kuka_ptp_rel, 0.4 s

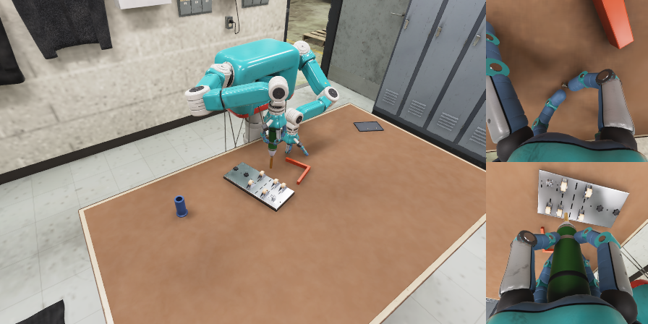R joints 80 69 -56 99 -82 103 72, 468 -316 272, 0 -1 -100, -92 40 0, 28, tips 0 -21 122, 22 0 122, 0 20 123, -19 0 122. L joints 62 7 -72 90 -122 94 28, 335 -50 2, 0 0 -100, 46 -89 0, 10, tips 0 12 111, 96 0 108, 0 -11 111, -95 0 110. Torso joints 407. Base. Camera 1071 -954 895, -60 48 -65, 63 78 0

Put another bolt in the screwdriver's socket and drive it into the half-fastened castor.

R: PTP_REL {A1 0.02, A2 -0.04, A3 -0.01, A4 -0.07, A5 -0.01, A6 0.02, A7 -0.03}
R: GRIP(12.8)
L: PTP_REL {A1 -0.29, A2 -0.16, A3 -0.40, A4 -0.69, A5 -0.33, A6 -0.62, A7 -0.34}
L: GRIP(7.1)
L: SET_thumb({thumb_x 0.0, thumb_y -2.3, thumb_z 0.3})
L: SET_middle({middle_x 0.0, middle_y 2.5, middle_z 0.2})
